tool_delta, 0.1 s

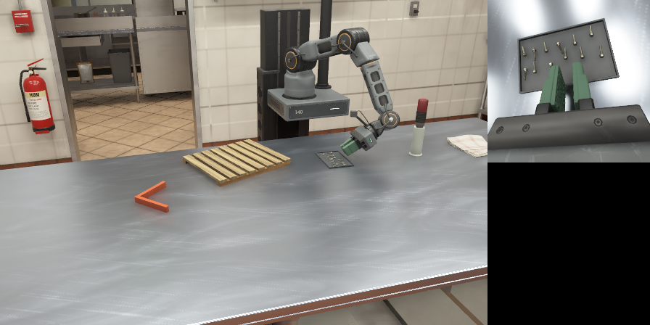R 376 602 1506, -83 54 -14, -16 1 99, 14. Base. Camera 638, -1 40 92, 100 2 0

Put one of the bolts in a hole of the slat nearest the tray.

R504500509 B500500500
